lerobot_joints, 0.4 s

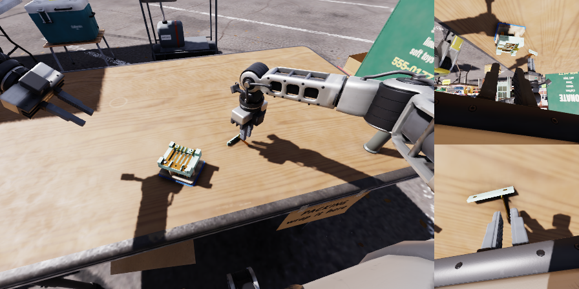R joints 71 38 -84 77 -104 81 12, 514 -228 41, 0 0 -100, 46 -89 0, 14. L joints 85 37 -87 49 -46 95 68, 531 200 204, -26 -69 -68, 85 -50 18, 23. Torso joints 385. Base. Head -15 49. Camera 115 -20 495, 63 -17 -75, -26 -97 0
{"right_j1.pos": 70.6, "right_j2.pos": 38.4, "right_j3.pos": -83.6, "right_j4.pos": 77.3, "right_j5.pos": -103.5, "right_j6.pos": 81.2, "right_j7.pos": 11.6, "right_grip.pos": 12, "left_j1.pos": 85.3, "left_j2.pos": 36.8, "left_j3.pos": -87.4, "left_j4.pos": 48.9, "left_j5.pos": -45.7, "left_j6.pos": 94.7, "left_j7.pos": 68.4, "left_grip.pos": 21, "t1.pos": 384.6, "forward.pos": 0.0, "left.pos": 0.0, "turn_left.pos": 0.0, "pan.pos": -15.1, "tilt.pos": 49.0}

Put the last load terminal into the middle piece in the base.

{"right_j1.pos": 68.2, "right_j2.pos": 37.9, "right_j3.pos": -84.4, "right_j4.pos": 76.0, "right_j5.pos": -104.8, "right_j6.pos": 78.5, "right_j7.pos": 11.3, "right_grip.pos": 12, "left_j1.pos": 85.3, "left_j2.pos": 36.8, "left_j3.pos": -87.4, "left_j4.pos": 48.9, "left_j5.pos": -45.7, "left_j6.pos": 94.7, "left_j7.pos": 68.3, "left_grip.pos": 21, "t1.pos": 384.6, "forward.pos": 0.0, "left.pos": -0.1, "turn_left.pos": 0.0, "pan.pos": -15.1, "tilt.pos": 49.0}
